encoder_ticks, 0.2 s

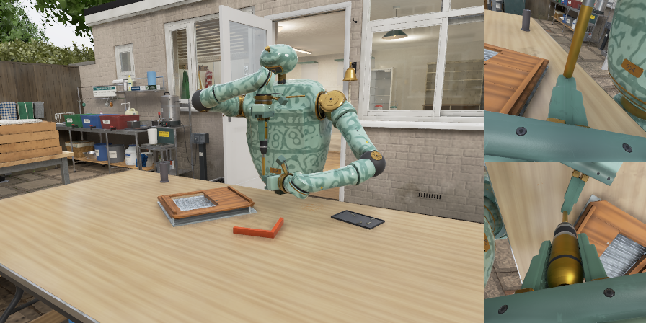R joints 106 -2 -75 97 -131 131 132, 379 74 1033, 0 0 -100, 98 18 0, 30. L joints 44 42 -54 93 164 -89 111, 383 83 874, -42 -90 -8, -91 42 0, 0. Torso joints 259. Base. Camera 1456 730 1182, -80 -56 -19, -57 82 -2
3252,2028,1190,3151,556,3541,3553,30,2546,2531,1437,3112,3911,1032,3315,0,259,0,0,2048

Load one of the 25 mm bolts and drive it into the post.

3253,2028,1190,3153,555,3542,3555,18,2545,2531,1436,3111,3912,1031,3316,0,259,0,0,2048
